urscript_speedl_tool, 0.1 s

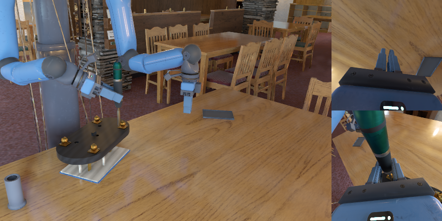R -152 352 968, 87 46 16, 18 -1 -98, 30. L 103 457 1126, -1 100 -1, 25 1 97, 11. Base. Camera 573, 1 38 92, 100 -3 0

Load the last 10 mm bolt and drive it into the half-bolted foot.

speedl(in_tool([-0.013, 0.000, 0.005, 0.00, 0.00, 0.00]), a=5) # right
rq_move(254) # right
speedl(in_tool([0.000, 0.000, 0.000, 0.00, 0.00, 0.00]), a=5) # left
rq_move(226) # left
set_base([0.000, 0.000, 0.00])
